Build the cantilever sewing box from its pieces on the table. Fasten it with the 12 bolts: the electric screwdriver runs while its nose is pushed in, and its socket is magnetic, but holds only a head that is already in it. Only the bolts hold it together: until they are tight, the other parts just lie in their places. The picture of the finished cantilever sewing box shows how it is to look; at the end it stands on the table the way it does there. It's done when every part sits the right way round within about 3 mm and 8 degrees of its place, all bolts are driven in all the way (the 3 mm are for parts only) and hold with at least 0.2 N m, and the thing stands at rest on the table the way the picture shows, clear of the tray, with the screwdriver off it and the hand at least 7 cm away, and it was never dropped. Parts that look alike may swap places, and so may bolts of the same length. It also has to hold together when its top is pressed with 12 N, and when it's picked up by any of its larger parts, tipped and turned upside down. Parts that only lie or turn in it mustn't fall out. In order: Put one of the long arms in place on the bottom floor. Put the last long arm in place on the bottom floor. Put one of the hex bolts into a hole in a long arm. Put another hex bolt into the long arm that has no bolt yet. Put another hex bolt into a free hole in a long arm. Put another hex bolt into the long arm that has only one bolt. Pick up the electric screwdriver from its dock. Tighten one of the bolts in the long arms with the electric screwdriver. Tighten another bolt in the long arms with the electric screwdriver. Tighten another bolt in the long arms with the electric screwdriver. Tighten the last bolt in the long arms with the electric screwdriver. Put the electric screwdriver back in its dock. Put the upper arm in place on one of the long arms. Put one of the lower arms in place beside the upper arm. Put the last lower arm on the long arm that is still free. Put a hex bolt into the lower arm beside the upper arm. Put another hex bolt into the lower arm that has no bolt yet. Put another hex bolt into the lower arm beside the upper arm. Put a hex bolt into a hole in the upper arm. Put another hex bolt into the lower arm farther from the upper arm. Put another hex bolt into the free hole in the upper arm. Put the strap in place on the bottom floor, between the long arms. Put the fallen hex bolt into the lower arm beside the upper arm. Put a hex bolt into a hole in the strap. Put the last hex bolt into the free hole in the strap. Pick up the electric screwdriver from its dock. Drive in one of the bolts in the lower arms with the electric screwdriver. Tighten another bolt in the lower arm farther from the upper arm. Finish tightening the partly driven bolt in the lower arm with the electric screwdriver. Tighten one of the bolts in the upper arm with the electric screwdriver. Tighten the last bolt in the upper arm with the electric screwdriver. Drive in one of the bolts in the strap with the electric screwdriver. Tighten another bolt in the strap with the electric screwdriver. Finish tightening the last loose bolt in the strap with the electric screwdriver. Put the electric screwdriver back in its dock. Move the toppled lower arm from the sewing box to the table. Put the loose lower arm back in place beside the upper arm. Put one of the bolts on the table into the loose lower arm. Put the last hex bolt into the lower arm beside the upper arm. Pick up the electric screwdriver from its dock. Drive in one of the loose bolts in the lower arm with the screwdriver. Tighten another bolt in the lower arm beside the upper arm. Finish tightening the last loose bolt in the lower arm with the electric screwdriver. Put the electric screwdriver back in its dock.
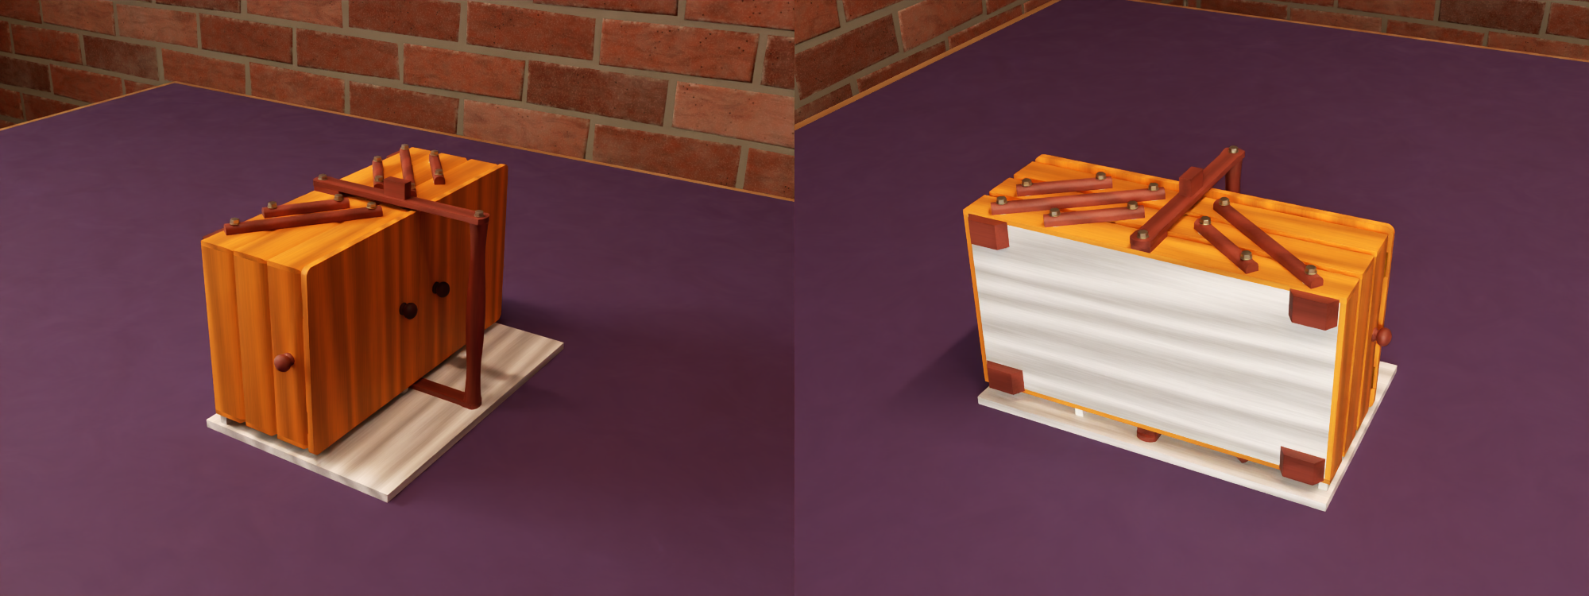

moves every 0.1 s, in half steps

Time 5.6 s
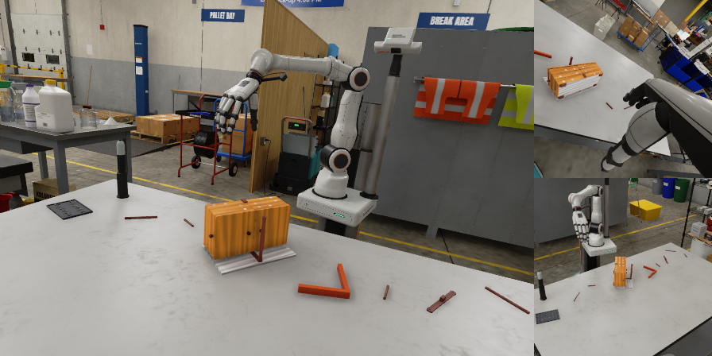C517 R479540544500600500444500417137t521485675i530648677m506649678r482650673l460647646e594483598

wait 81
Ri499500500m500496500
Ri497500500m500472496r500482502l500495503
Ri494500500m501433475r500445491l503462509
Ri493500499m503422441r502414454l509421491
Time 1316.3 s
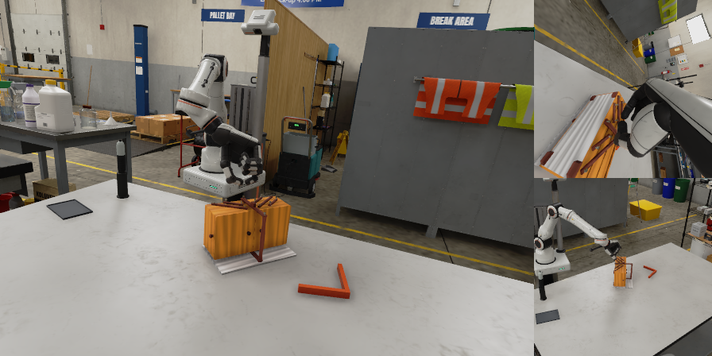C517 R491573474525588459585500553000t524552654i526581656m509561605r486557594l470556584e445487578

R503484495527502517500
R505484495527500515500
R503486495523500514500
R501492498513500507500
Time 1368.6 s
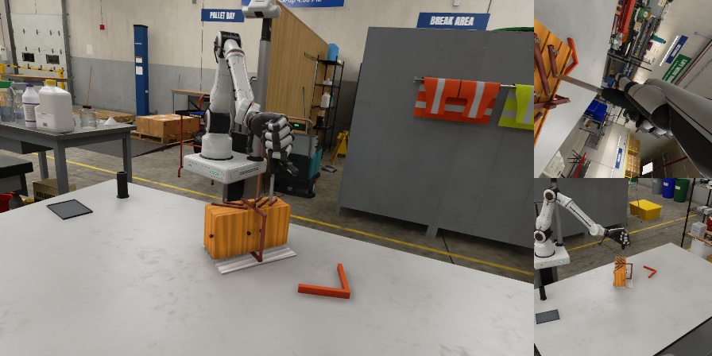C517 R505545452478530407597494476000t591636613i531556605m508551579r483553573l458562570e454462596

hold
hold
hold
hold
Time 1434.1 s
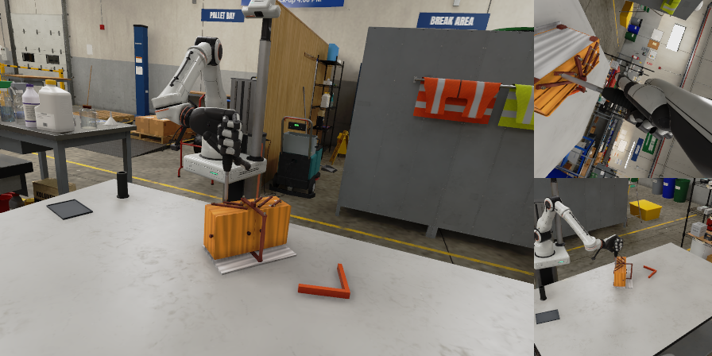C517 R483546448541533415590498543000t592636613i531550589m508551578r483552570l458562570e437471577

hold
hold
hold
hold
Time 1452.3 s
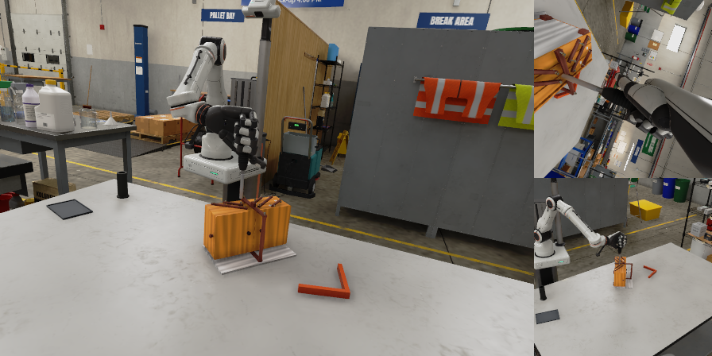C517 R495544447542532415590499544000t592636613i531550589m508551579r483552569l458562570e441471577

R501506502
R501506502
R501506502
R499504504
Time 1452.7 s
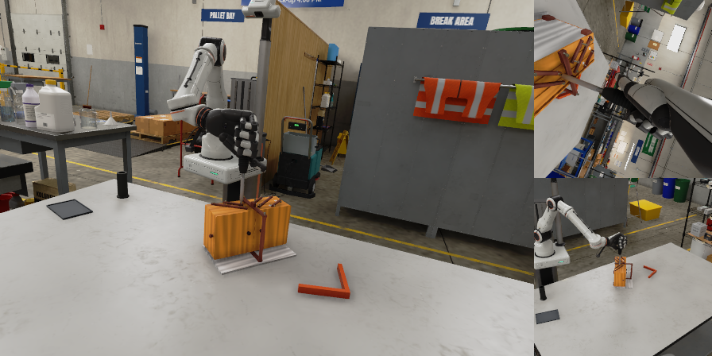C517 R495546447542532415590499544000t592636613i531550589m508551579r483552569l458562570e442471576

R499506502
R500512500
R501512498
R500510500
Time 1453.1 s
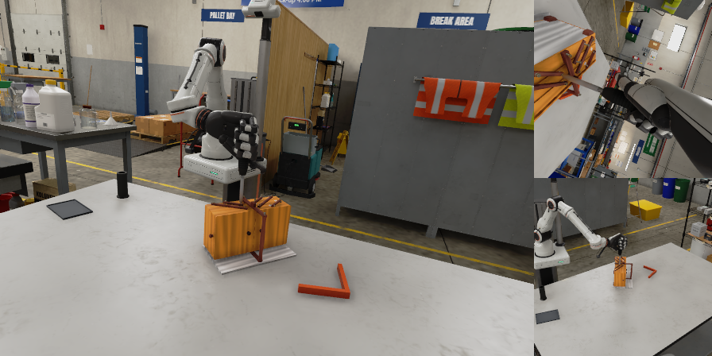C517 R495547446541534415590499544000t592636613i531550589m508551578r483552569l458562570e442472575

R501508502
hold
hold
hold
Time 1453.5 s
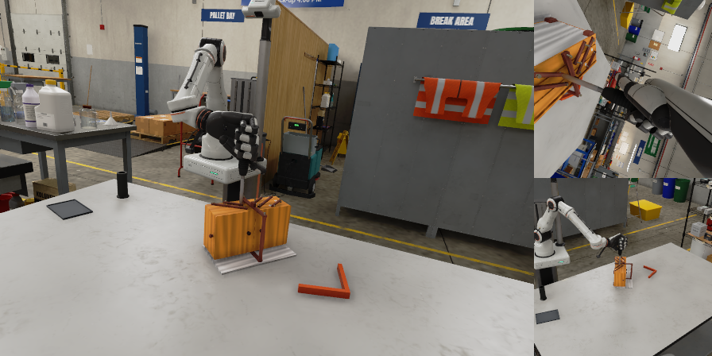C517 R495548446541534416590499544000t592636613i531550589m508551578r483552569l458562570e442472575

hold
hold
R499506502
R499508502
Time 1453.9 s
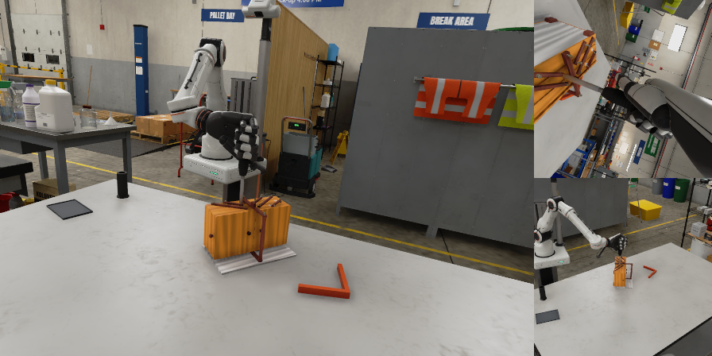C517 R495548446541534416590499544000t592636613i531550589m508551578r483552569l458562570e442472575

R499510502
R499512502
hold
hold
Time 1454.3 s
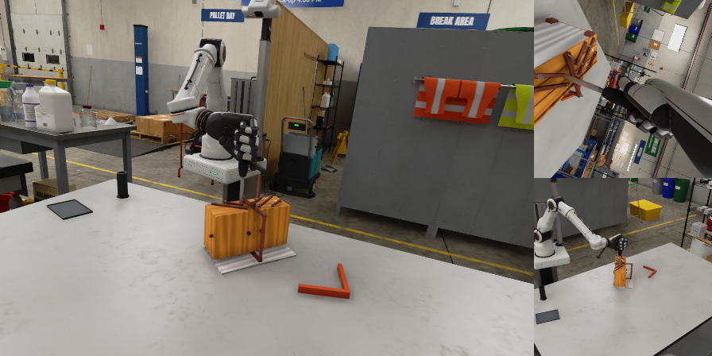C517 R495549446541535416590499544000t592636613i531550589m508551578r483552569l458562570e442473574

hold
R499508502
hold
R499508502
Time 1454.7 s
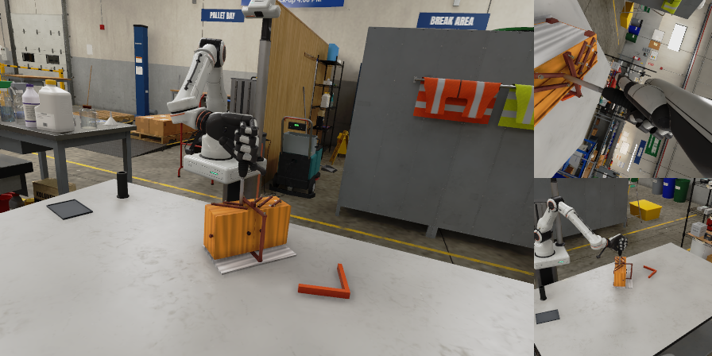C517 R495549446541535416590499544000t592636613i531550589m508551578r483552569l458562570e442473574

hold
R499508502
hold
R499510504
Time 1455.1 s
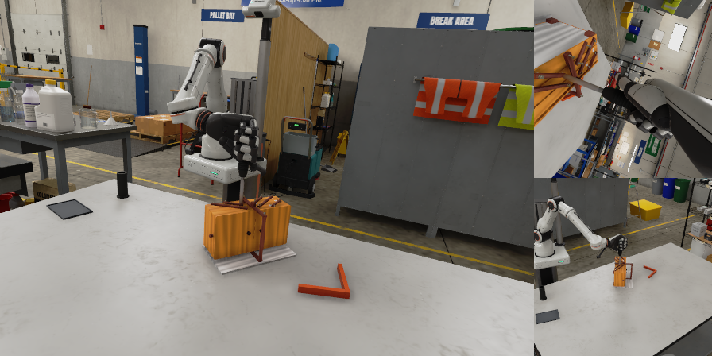C517 R495549446541535416590499543000t592636613i531550589m508551578r483552569l458562570e442473574

hold
R499508502
Rr500502498
R499508502
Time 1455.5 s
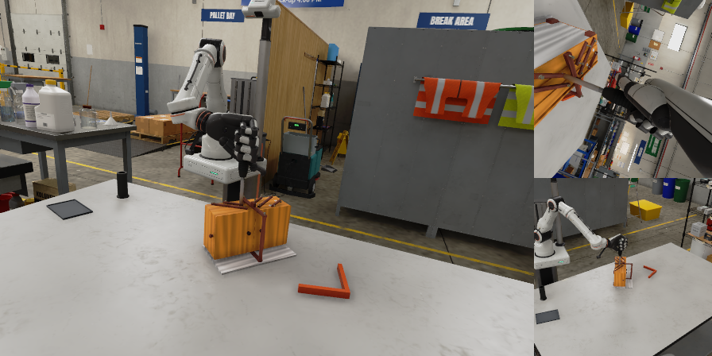C517 R496549446541535416590499544000t592636613i531550589m508551579r483552569l458562570e442473574

hold
hold
R499510504
hold
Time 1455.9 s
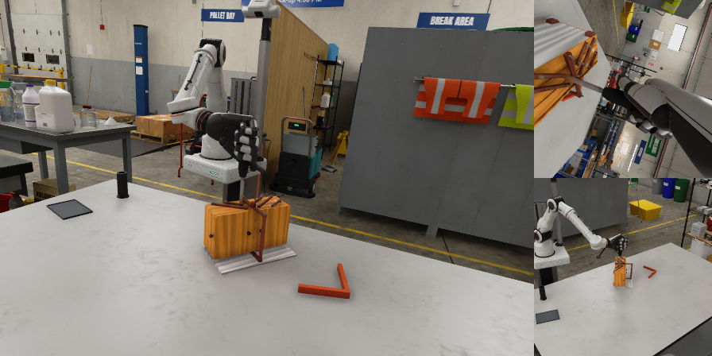C517 R495549446541535416590499543000t592636613i531550589m508551578r483552569l458562570e442473574

R499510502
hold
hold
hold
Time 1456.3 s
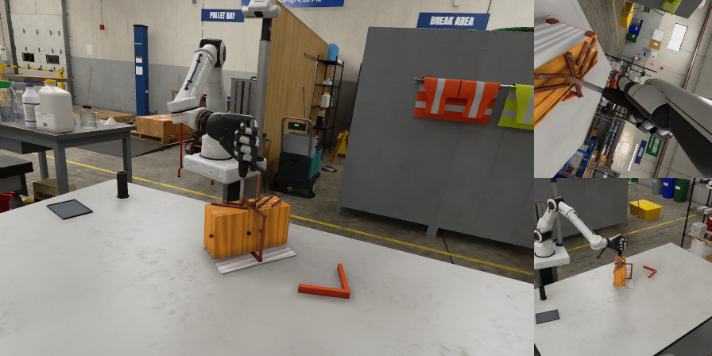C517 R495549446541535416590499543000t592636613i531550589m508551578r483552569l458562570e442473574

hold
hold
hold
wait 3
R498504506
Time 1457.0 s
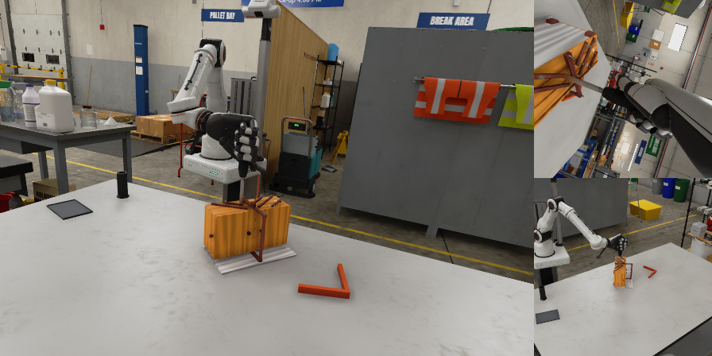C517 R495549446541535416590499543000t592636613i531550589m508551578r483552569l458562570e442473574

R497494510
R497492510
Rr500502498
R499500504
